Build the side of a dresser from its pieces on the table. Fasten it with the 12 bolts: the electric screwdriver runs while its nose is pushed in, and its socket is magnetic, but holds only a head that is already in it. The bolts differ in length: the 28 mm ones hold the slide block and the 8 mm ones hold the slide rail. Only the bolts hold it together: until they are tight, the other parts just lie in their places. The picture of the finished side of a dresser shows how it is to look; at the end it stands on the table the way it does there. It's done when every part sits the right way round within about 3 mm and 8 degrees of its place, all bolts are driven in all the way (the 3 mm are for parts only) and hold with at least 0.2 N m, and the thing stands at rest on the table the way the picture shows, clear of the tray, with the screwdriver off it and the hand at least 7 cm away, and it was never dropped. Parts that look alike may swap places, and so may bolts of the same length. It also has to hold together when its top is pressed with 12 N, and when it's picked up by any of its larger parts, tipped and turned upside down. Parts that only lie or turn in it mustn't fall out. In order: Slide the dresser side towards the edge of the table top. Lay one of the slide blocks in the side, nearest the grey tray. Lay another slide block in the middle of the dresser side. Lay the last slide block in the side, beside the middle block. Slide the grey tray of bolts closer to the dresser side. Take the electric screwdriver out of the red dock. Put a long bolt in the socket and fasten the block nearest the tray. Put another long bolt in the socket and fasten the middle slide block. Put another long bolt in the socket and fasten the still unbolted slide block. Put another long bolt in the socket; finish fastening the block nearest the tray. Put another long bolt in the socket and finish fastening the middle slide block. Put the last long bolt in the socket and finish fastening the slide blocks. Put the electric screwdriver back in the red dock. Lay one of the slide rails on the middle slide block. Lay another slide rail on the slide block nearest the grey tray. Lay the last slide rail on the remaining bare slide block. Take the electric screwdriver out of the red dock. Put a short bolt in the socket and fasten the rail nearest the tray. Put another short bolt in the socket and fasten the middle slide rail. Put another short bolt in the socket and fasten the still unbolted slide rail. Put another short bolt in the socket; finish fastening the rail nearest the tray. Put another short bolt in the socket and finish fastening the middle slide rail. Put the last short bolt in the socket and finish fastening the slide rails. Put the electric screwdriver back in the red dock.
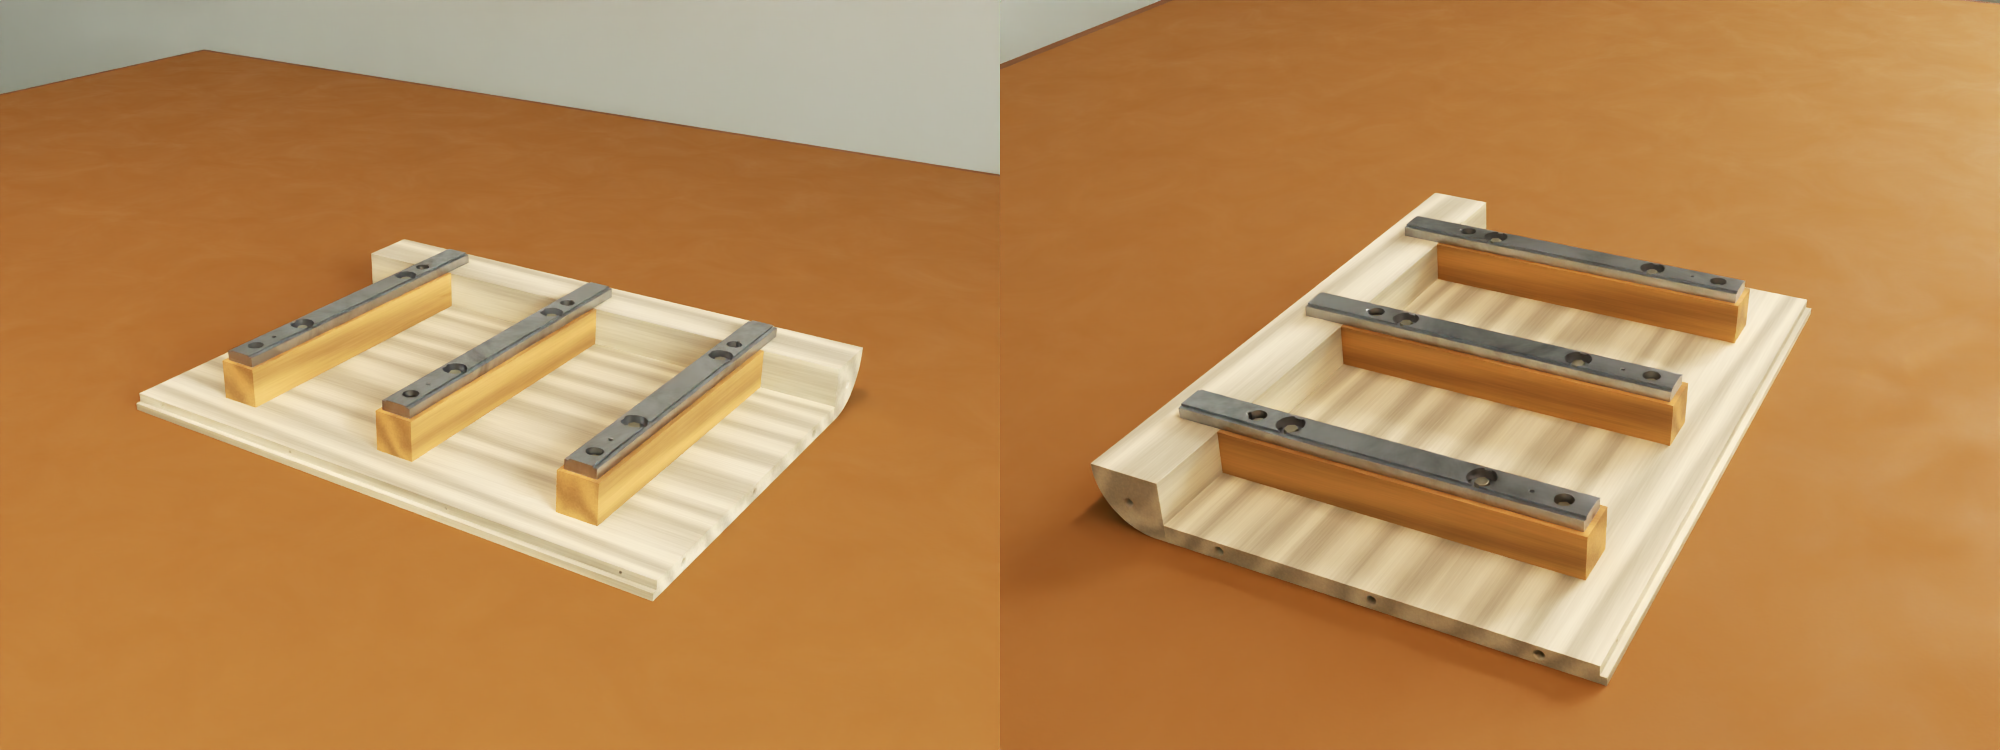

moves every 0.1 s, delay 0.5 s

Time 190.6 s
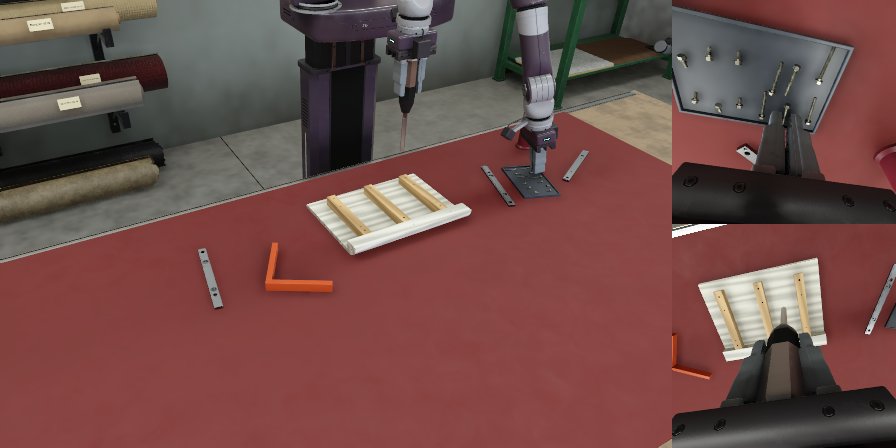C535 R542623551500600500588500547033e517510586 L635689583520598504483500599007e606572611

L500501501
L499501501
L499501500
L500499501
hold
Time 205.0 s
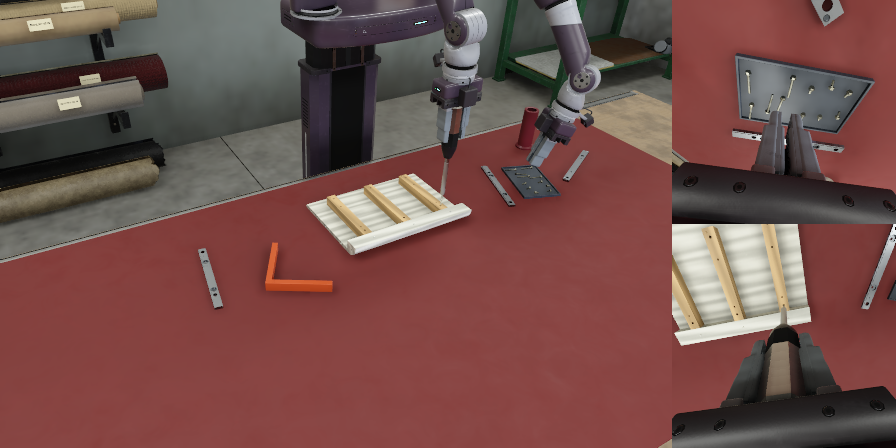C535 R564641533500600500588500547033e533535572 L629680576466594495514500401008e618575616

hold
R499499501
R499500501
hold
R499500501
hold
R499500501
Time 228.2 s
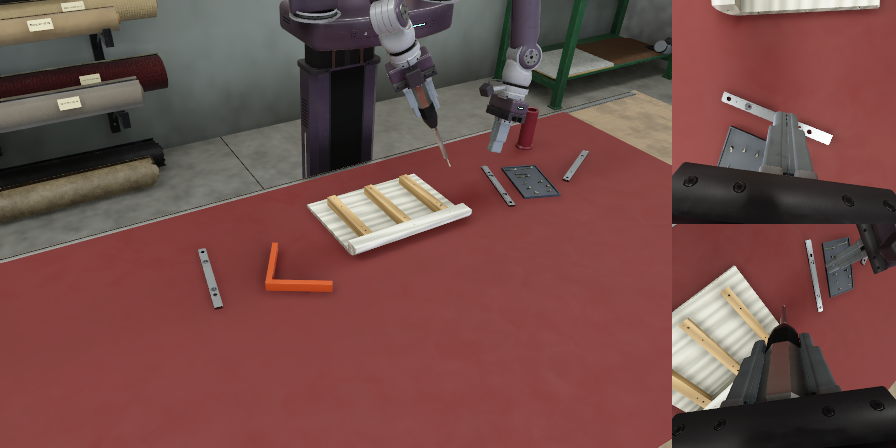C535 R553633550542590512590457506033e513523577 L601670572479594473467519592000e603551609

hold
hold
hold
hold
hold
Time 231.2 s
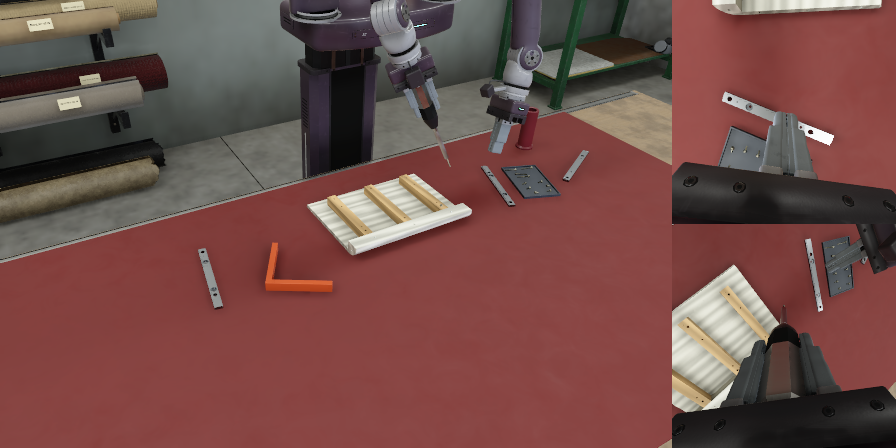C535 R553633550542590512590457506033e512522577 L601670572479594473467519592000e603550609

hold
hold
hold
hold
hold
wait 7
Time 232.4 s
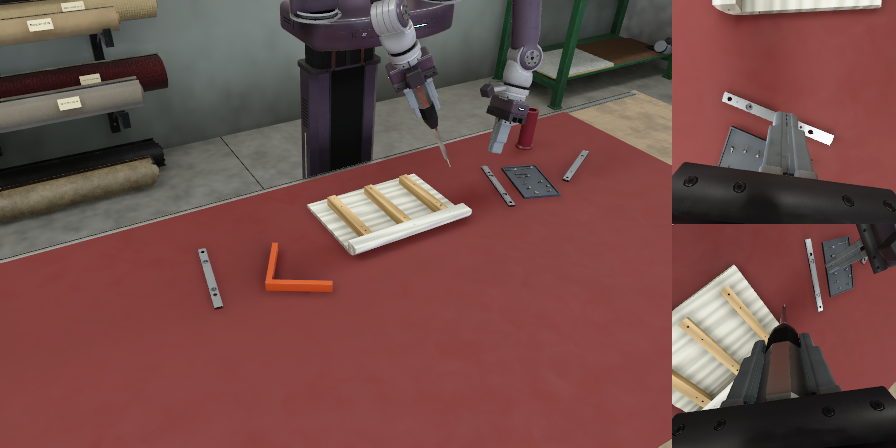C535 R553633550542590512590457506033e512522577 L601670572479594473467519592000e603550609

hold
hold
hold
hold
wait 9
R497499496498497503500 L505501504504502497500
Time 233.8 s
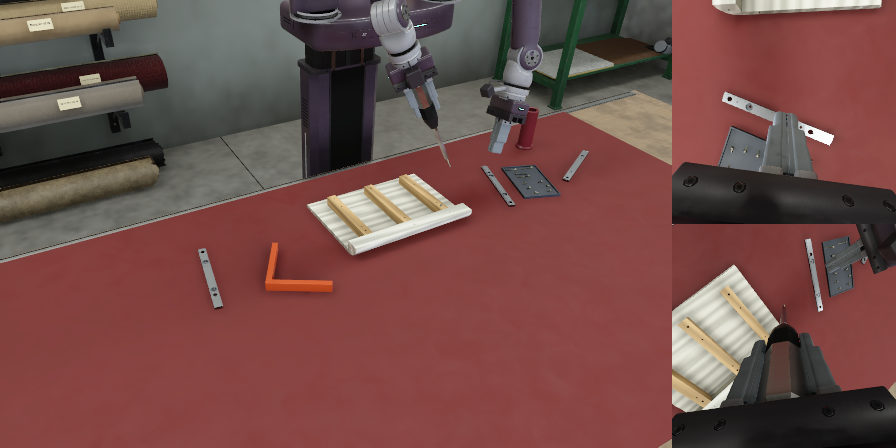C535 R553633550542590512590457506033e512522577 L601670572479594473467519592000e603550609

R494500489494493507500 L514505508508505493500
R493501484493490510500 L521509509511506490500
R493501482493489511500 L523510509511506489500
R493501482493490510500 L522509509510506489500
R493500482493490510500 L523509509509507488500
R492500482493488511500 L529512511508508485500
R490501481494487513500 L534514512507509484500
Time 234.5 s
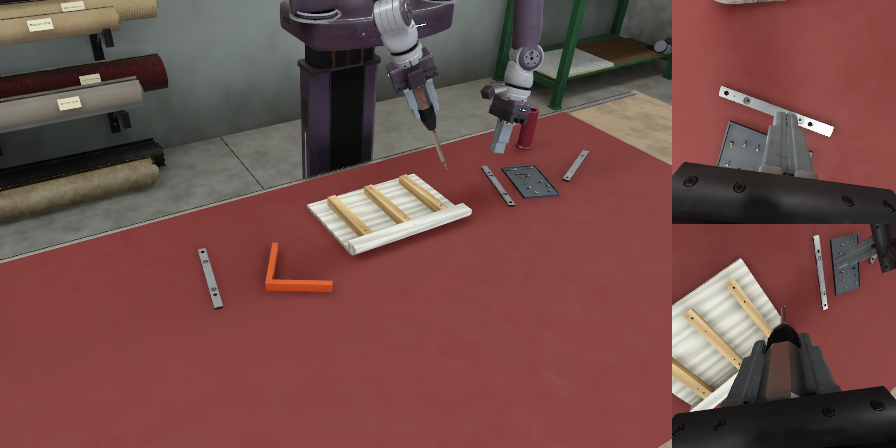C535 R552633546535593510592464514033e514523577 L605671573484597482472513595000e604550605

R492501482495489512500 L532512510505509485500
R495500485496491509500 L526508507502507488500
R497499491497495505500 L515503504501504492500
R498498498499498502500 L506500502
hold
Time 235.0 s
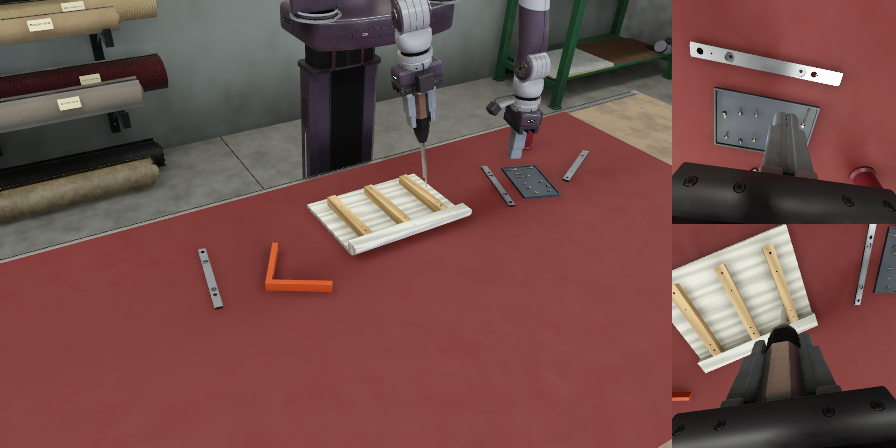C535 R547634536513599504592487537033e518525574 L620678578506600500487501599000e606556601

hold
R500498501
hold
hold
hold
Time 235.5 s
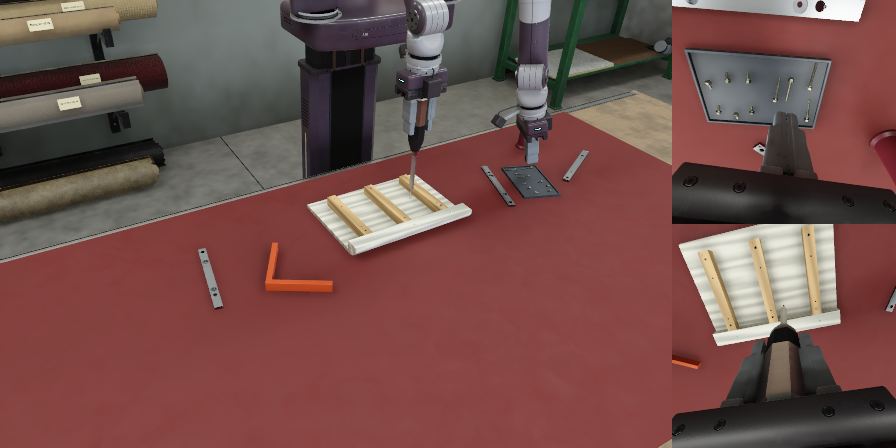C535 R545635530501600500588500548033e520528573 L629681580521598502496499600000e607559601

hold
R498499495
R494502483499500500500
R492504477
R493506479
R495507486
R497508494
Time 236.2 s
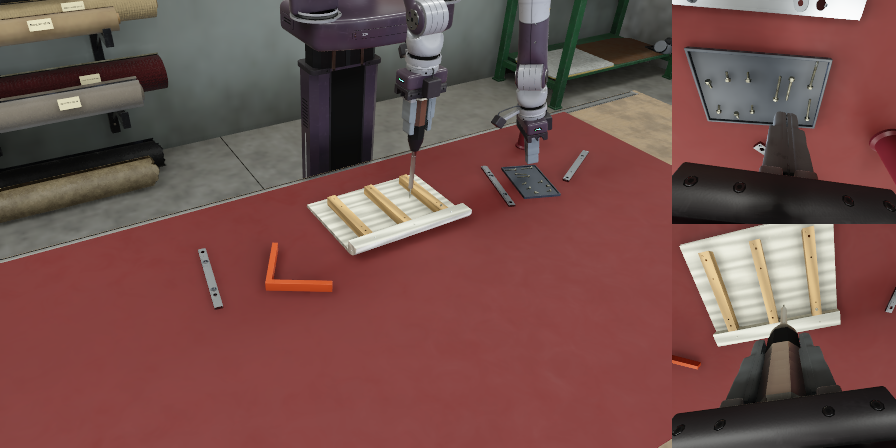C535 R545635530501600500588499547033e520528572 L630681580521598502496499600000e606559601

R499506500
hold
hold
hold
hold
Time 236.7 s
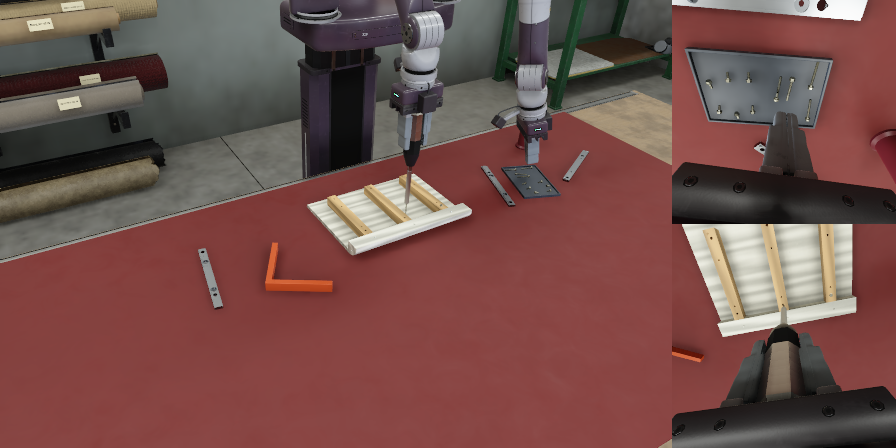C535 R542640520501600500588500548033e519534566 L629681580521598502496499600000e606559601

hold
R500499501
hold
R499500501
hold
R500500501
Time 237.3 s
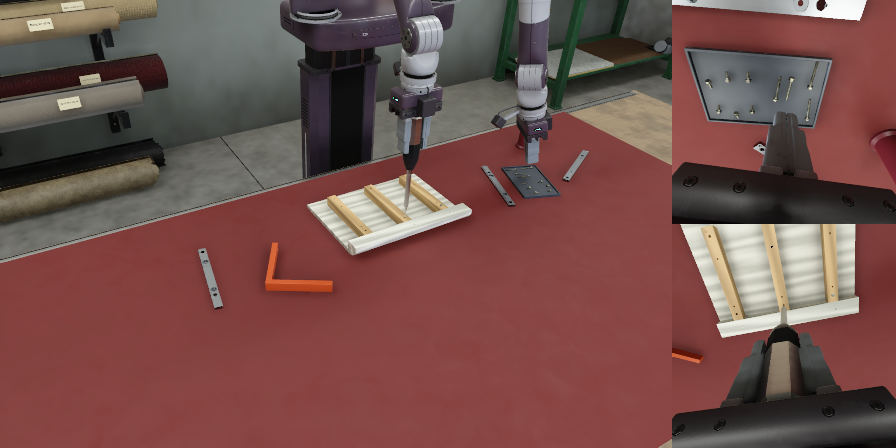C535 R542641520501600499588500547033e519535566 L629681580521598502496499600000e606559601

hold
R500499502
R499499502
R499500501
hold
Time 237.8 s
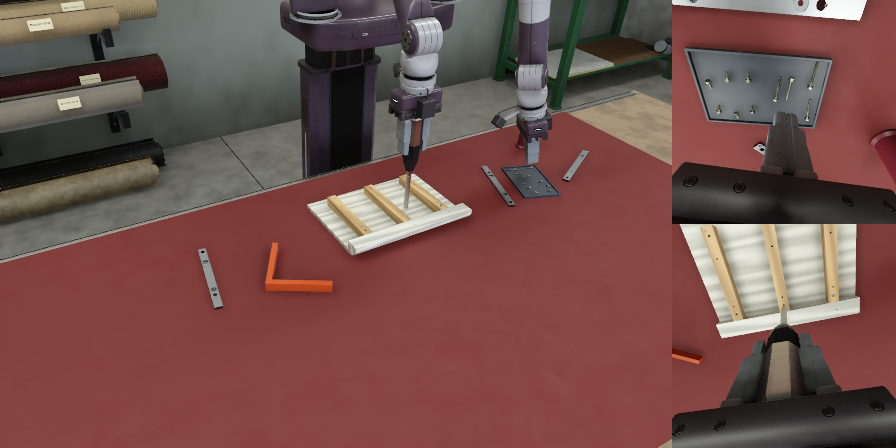C535 R542642520501600499588500547033e519536566 L629681580521598502496499600000e606559601

R500499501
hold
hold
hold
hold
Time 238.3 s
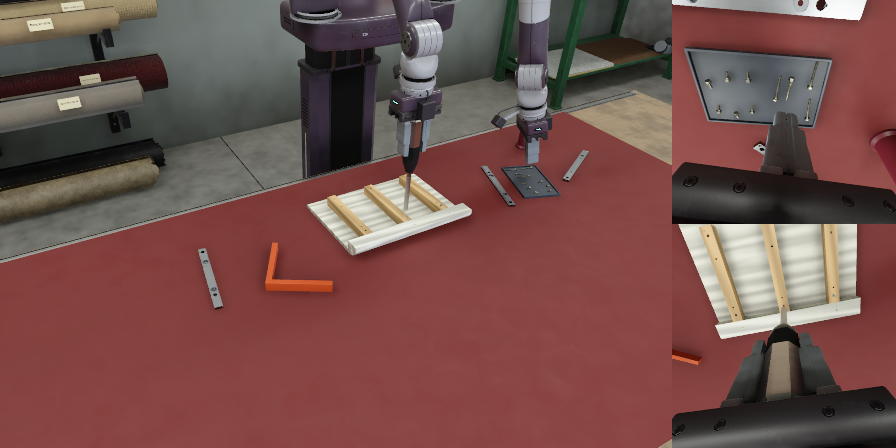C535 R542643520501600499588500547033e520536565 L629681580521598502496499600000e606559601

R499500501
R499502501
R499504502
R500505502
R500505502
R499504502
R499504501
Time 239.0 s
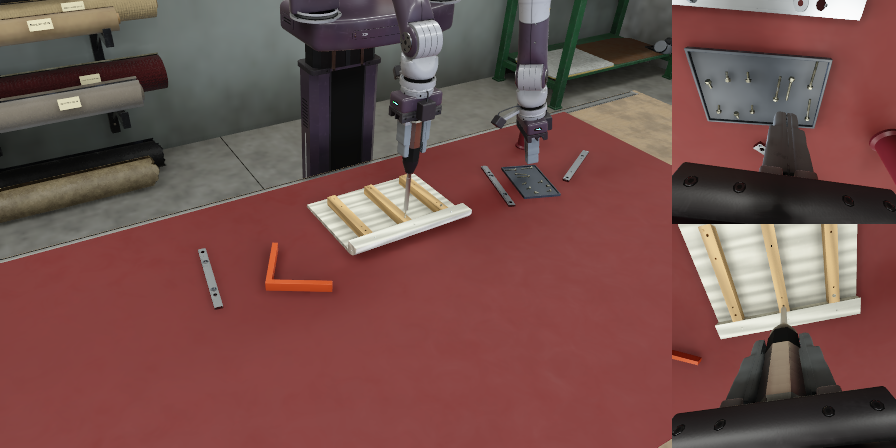C535 R542643520501600499588500547033e520537565 L630681580521598502496499600000e606559601

R499504501
R499505502
hold
hold
R499503501
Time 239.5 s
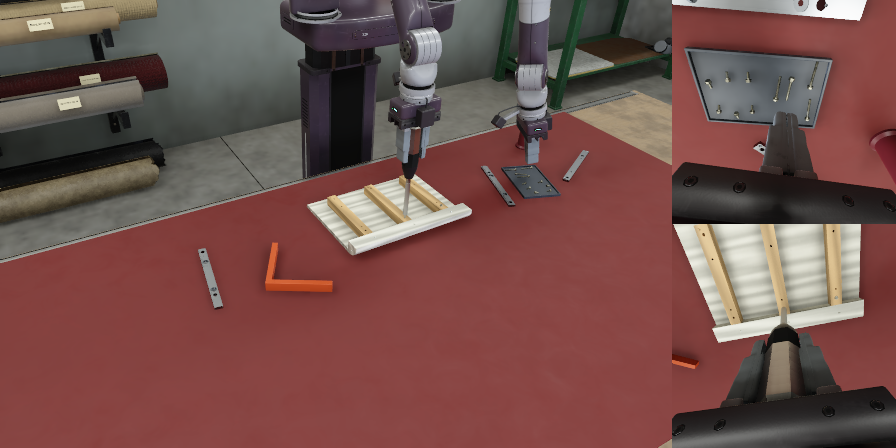C535 R542647520501600499588500547033e520539564 L630681580521598502496499600000e606559601

R499504502
hold
hold
hold
hold
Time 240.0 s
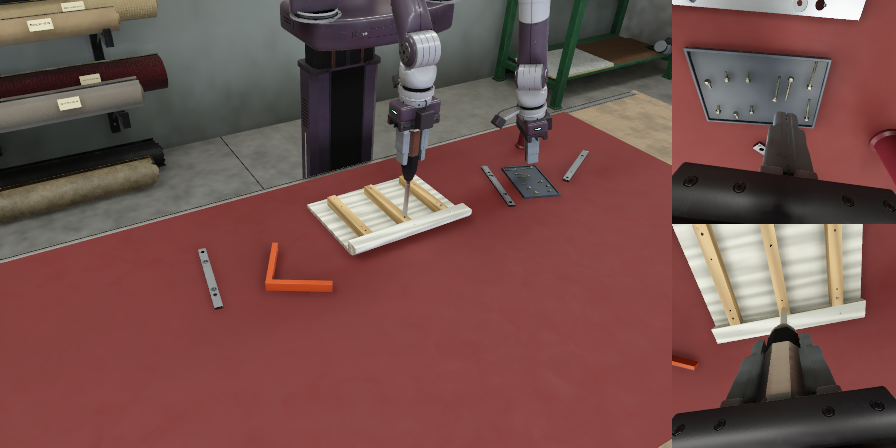C535 R542648521501600499588500547033e520539564 L630681580521598502496499600000e606560601

hold
Re499507501
R499503501
hold
R499503502
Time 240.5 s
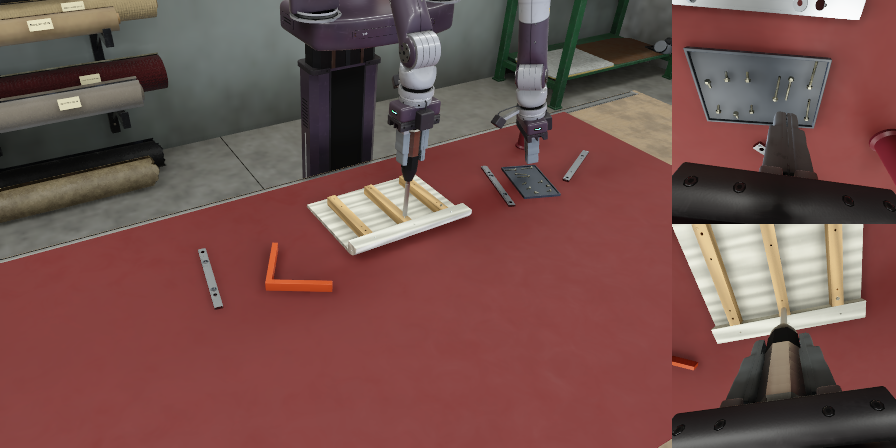C535 R542648521501600499588500547033e520540564 L630681580521598502496499600000e606560601

hold
R500504502
hold
R499504501
hold
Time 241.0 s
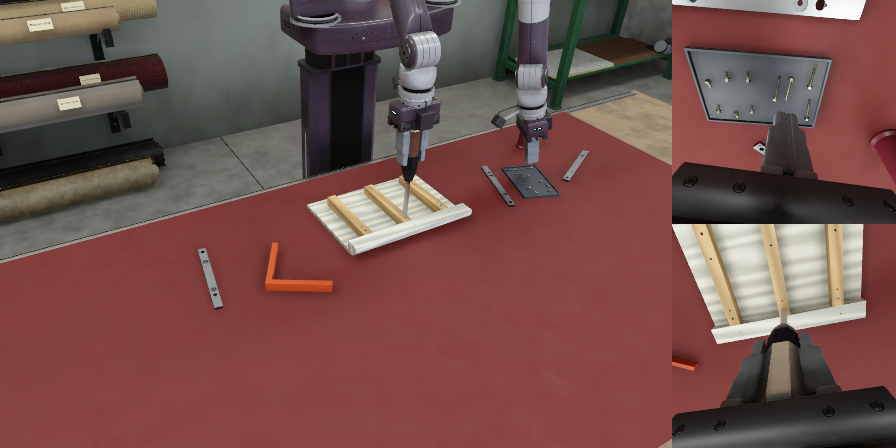C535 R542648521501600499588500548033e520541565 L629681580521598502496499600000e606560602

hold
R499504502
hold
hold
R499504501
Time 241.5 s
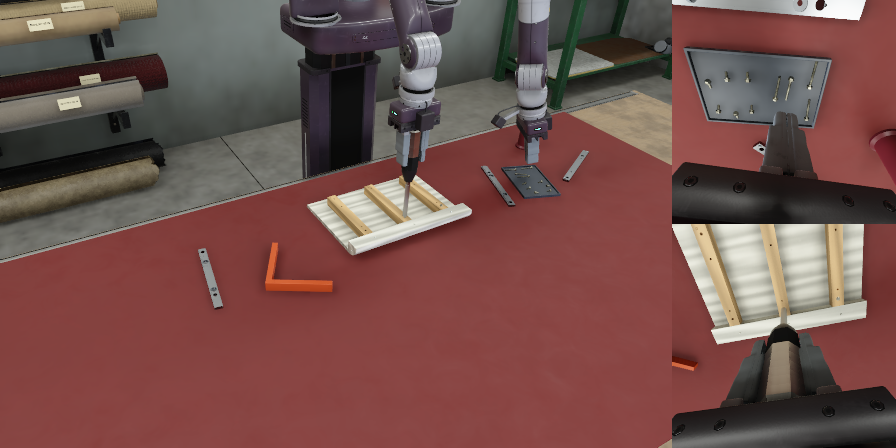C535 R542648521501600499588500548033e520541564 L630681580521598502496499600000e606560602

hold
R499504502
hold
hold
hold
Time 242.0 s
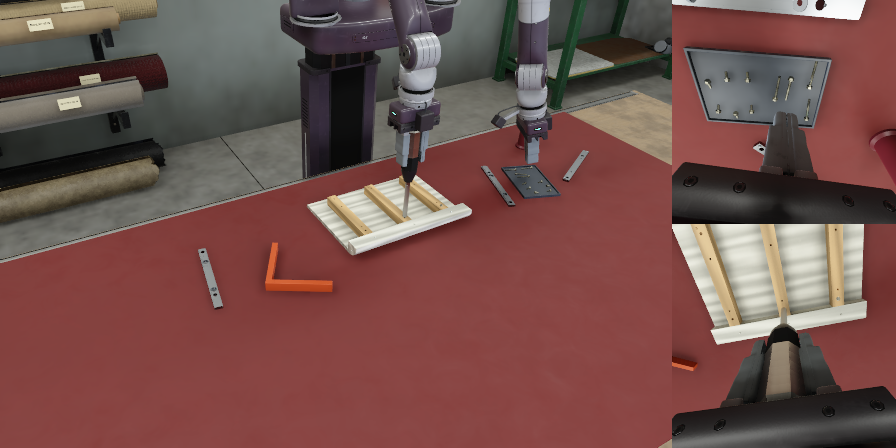C535 R542649521501600499588500547033e520541564 L630681580521598502496499600000e606560602

R499504501
hold
R499504502 L499500501500500501500
L496504501499500504500
L494508502499501508500
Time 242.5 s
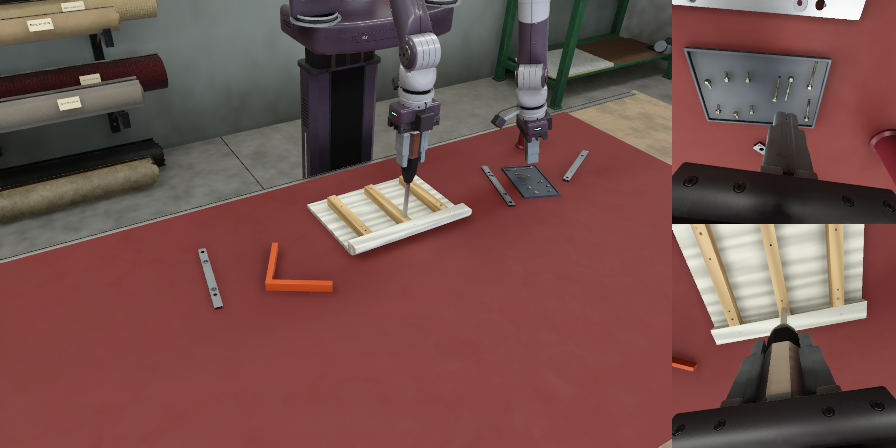C535 R542649521501600499588500547033e520541564 L630681580521598502496499600000e606560602

L493510502499501510500
R500504501 L493511502499501511500
L494510502499501510500
R499504502 L495509501499501507500
L497509501
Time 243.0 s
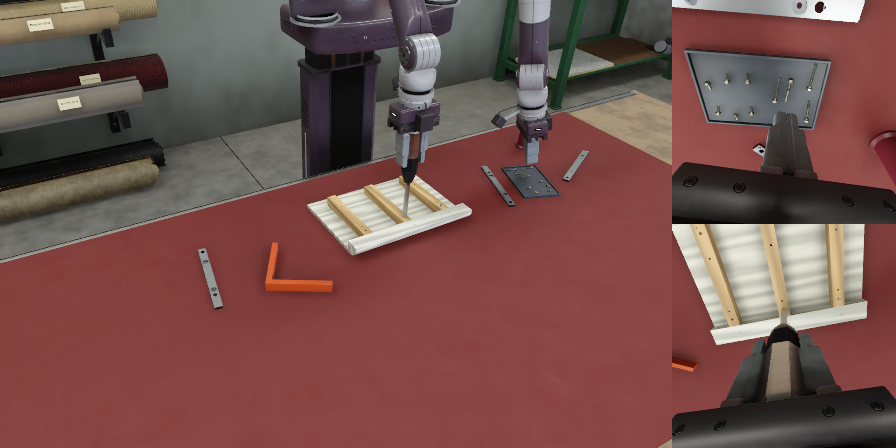C535 R542649521501600499588500547033e520541564 L628682581517599502496499600000e608561602

L499508500
hold
R499504501
L499499499
L499499498
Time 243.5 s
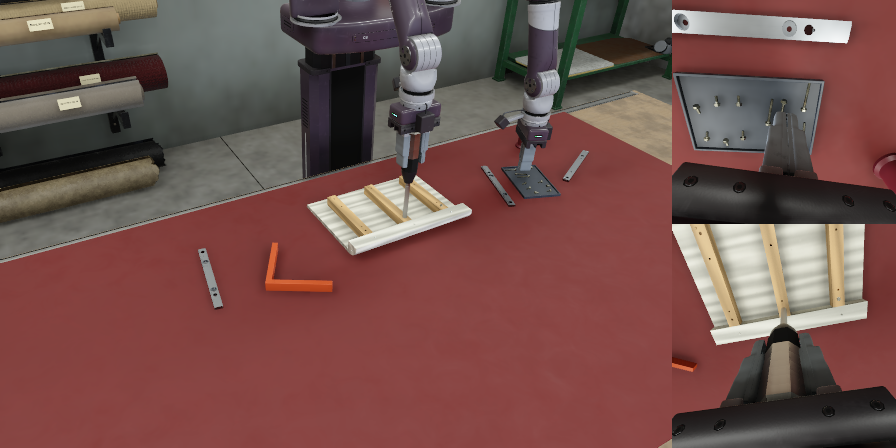C535 R542649521500600499588500547033e520541564 L626688581500600500498500600000e613566603

L500499497
R499504502 L500499497
L500499497
L500499498
L500500499
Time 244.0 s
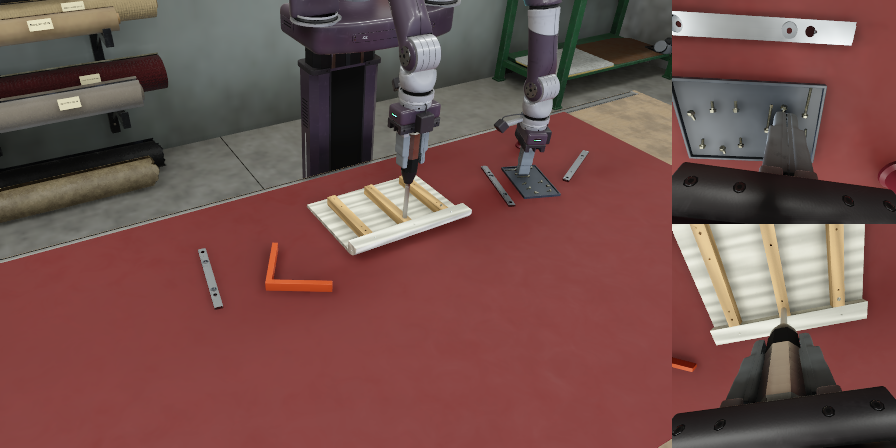C535 R542649521500600499588500548033e520542564 L625690581500600500498500600000e612567602

hold
L499499503
L499499504500500499500
L500499504500500493500
L500498502500500488508
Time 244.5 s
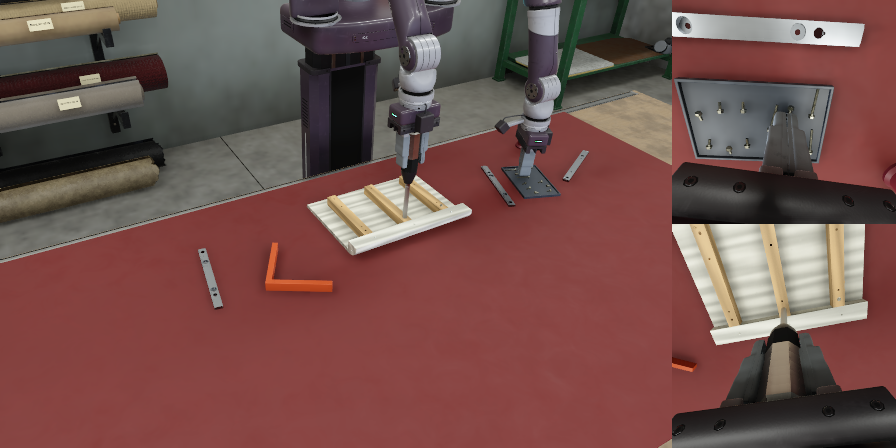C535 R542649521501600499588500548033e520541564 L626690579500600500498500600000e612568602

L498497501501500487500
L499497501501500488500
L499498501500500492500
hold
hold
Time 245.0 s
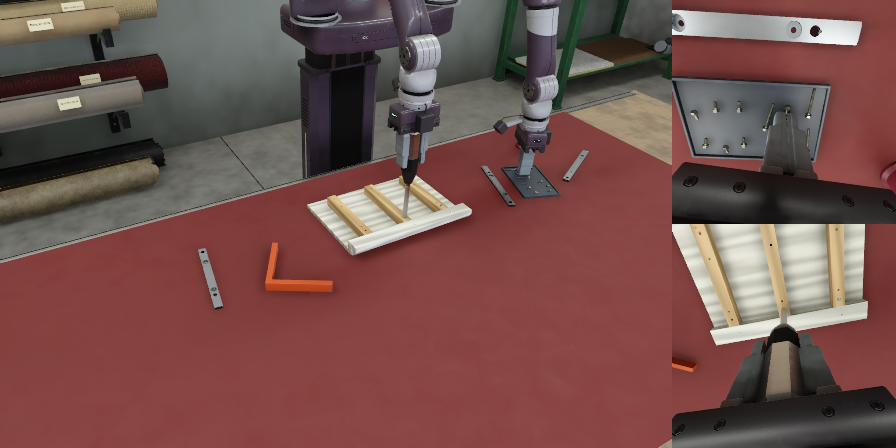C535 R542649521500600499588500547033e520542564 L626690581509600500498500600006e609567601

hold
hold
hold
hold
L500501501
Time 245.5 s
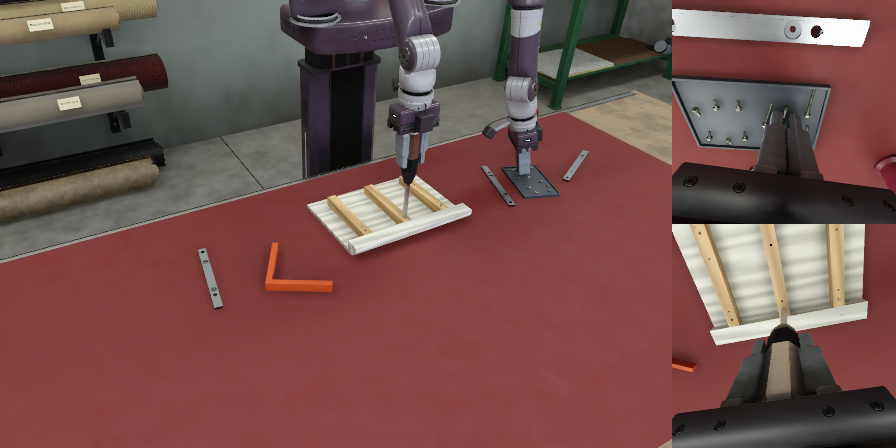C535 R542649521501600499588500547033e520542564 L626689581521598500498500600006e604567600

L500502500
L500502500
L500502500
hold
L499501501
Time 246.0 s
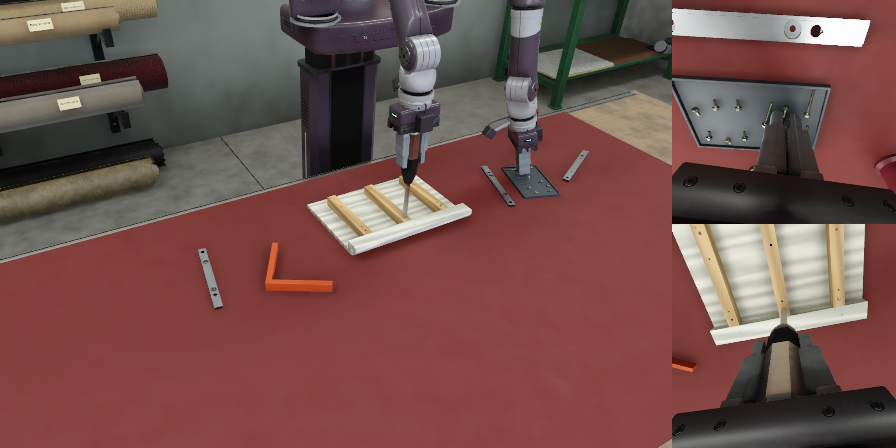C535 R542649521501600499588500547033e520542564 L626689581521598500498500600006e604567600

L499501501
L499499501
hold
hold
hold
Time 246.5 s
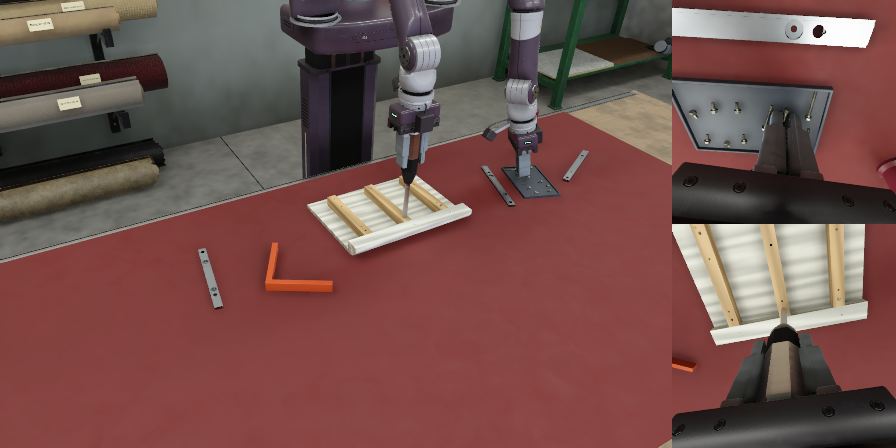C535 R542649521501600499588500547033e520542564 L626690580521598501498500600006e605568600

hold
L500500500500500500497
hold
hold
hold
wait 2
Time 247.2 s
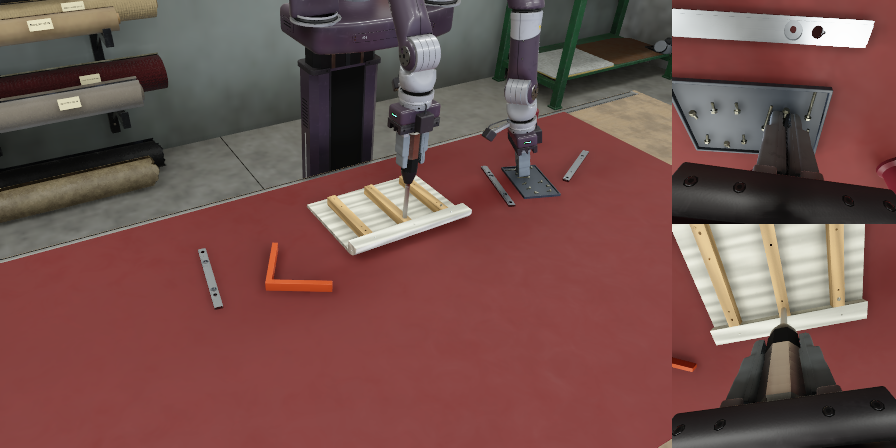C535 R542649521501600499588500547033e520542564 L626690581521598501498500600003e605568600

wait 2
L500498501
L500491501
L500483501
L500482501
L500485501
L500492501
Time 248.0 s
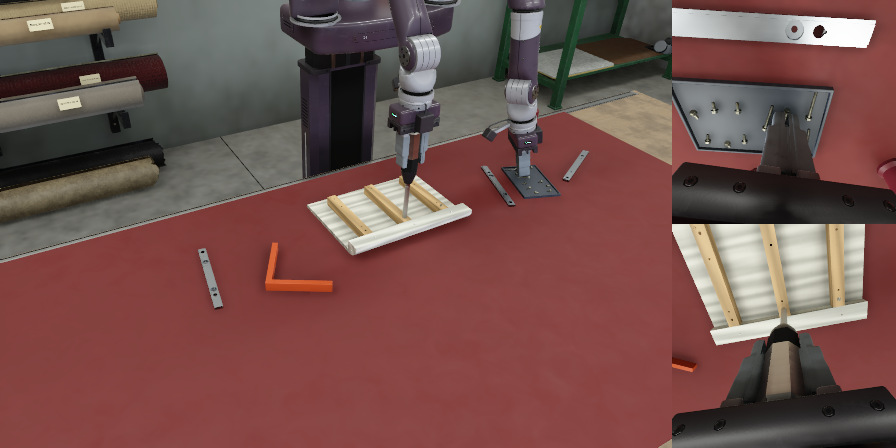C535 R542649521501600499588500547033e520542564 L626690580521598501498500600002e605568600

R499505501
hold
hold
R499504502
hold
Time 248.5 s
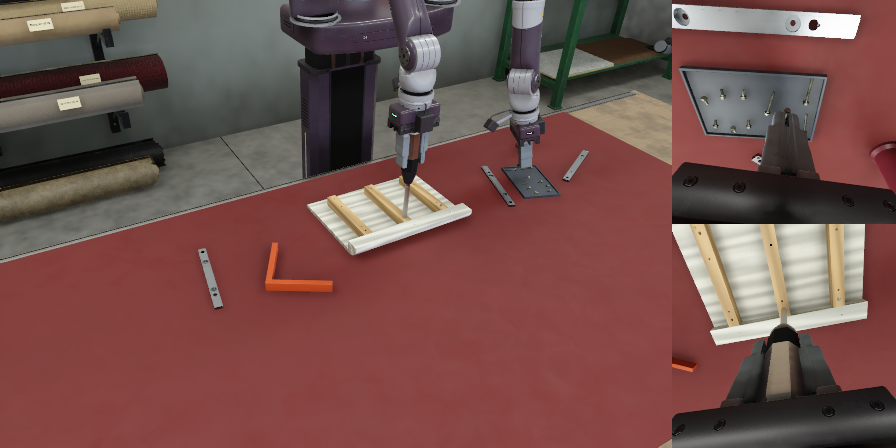C535 R542649521501600499588500547033e520542564 L626683580521598500498500600002e604561601

R497504501501500498500 L496498500500499501500
R492504498502500494500 L489496497499497503500
R487504496503500490500 L480495494499495505500
R483505495505501487500 L473493491498492508500
R482506495505500486500 L469491490497490511500
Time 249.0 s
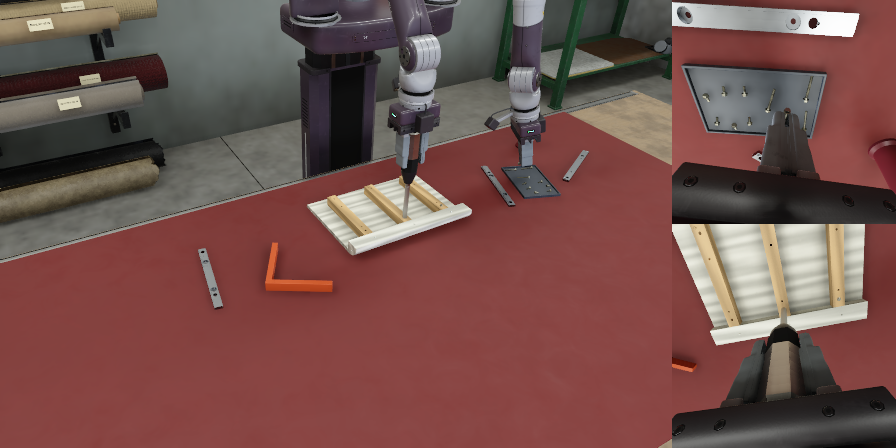C535 R542649521501600499588500547033e520542564 L626683581521598501498500600002e604561601

R484506496504500488500 L468491490496491513500
R488505497502501491500 L468491490494491514500
R493504498501501495500 L472492490492492515500
R497502499 L476492490492493514500
R499499500 L478493490491494514500
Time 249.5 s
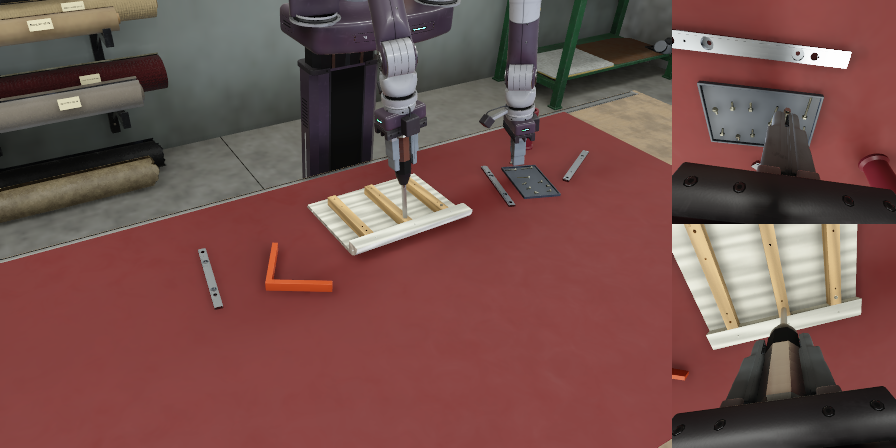C535 R536650518519598506586480547033e509543559 L617680577512599500488501599002e601557599

R498495499 L479493491490494515500
R496490499 L481492491489494516500
R495484499 L482492491489495515500
R497475502 L482492492489495515500
R502469506500500499500 L483492494490496514500
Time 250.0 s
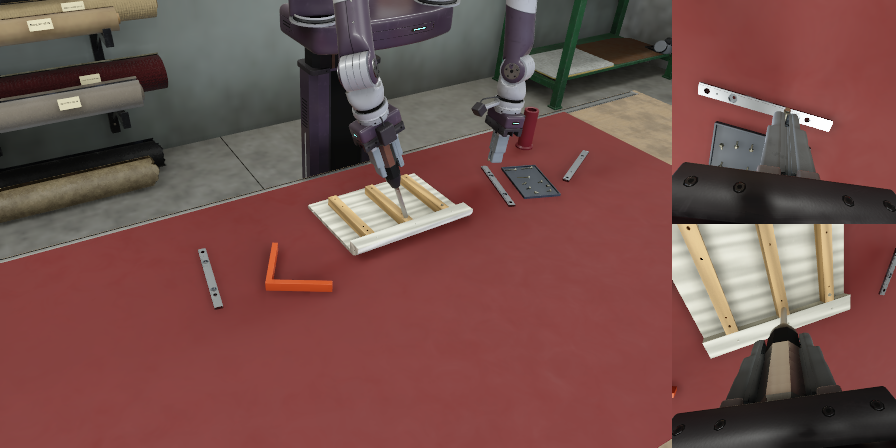C535 R532651517532594511583467545033e503545557 L601676572488599489472507596002e600554601

R513471519501500496500 L486493495491497512500e505509507
R524477532502500493500e506478517 L489494495492497511500
R530484542502500491500 L491495497495497509500
R532491545502500490500 L494496498496498506500
R531497547503499490500
